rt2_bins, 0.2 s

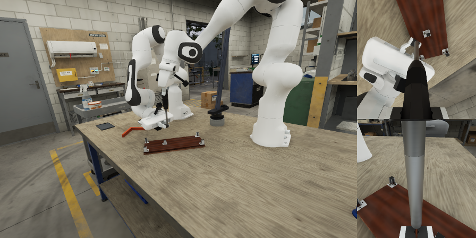R 413 -35 862, -8 96 -27, 100 8 0, 2. L 408 -20 1044, 18 -22 -96, 78 62 1, 28. Camera 923 667 1168, -62 -72 -30, -74 67 -7

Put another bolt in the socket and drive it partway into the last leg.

0 128 128 128 128 128 128 255 128 128 128 130 126 83 255
